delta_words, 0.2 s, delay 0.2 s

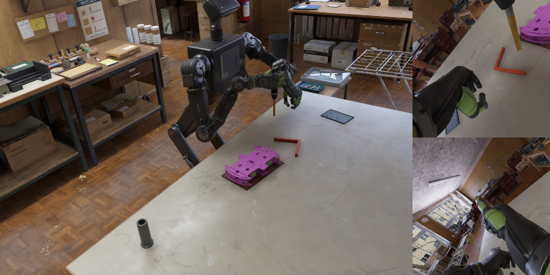R 307 641 1597, 82 -4 57, 57 -7 -82, 0, tips 67 95 80, 21 43 75, 5 41 74, -11 39 73, -28 41 73. L 356 867 1657, 0 100 0, -50 0 86, 4, tips 17 -33 106, 18 -61 108, 6 -44 74, -10 -40 66, -22 -39 60. Base. Camera 1759, -5 52 85, 100 9 0

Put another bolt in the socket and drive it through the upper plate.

R right 0 tipaway 0t498501500i500500495m500501496r500501496l500500498 L right 0 close 1t500500501i500500500m500500499r500500499l500500499 B499564500
